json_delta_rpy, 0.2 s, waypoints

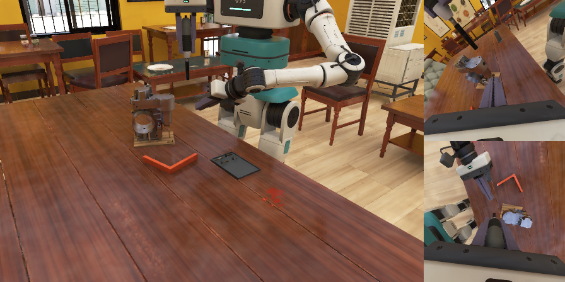R 433 -3 343, 0 1 -100, 82 -58 0, 30. L 445 69 160, 0 -85 -52, -89 24 -38, 3. Base. Camera 1214 818 553, -67 -60 -44, -67 74 1

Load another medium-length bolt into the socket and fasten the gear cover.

{"right": {"position": {"x": -0.8, "y": 0.6, "z": -0.5}, "rotation": {"roll": 0.1, "pitch": 0.1, "yaw": -0.1}, "grip": 0.00}, "left": {"position": {"x": -7.8, "y": -28.4, "z": 21.0}, "rotation": {"roll": -9.4, "pitch": 11.7, "yaw": 4.5}, "grip": 0.00}, "base": {"forward": 0.0, "left": -0.1, "turn_left": 0.0}}
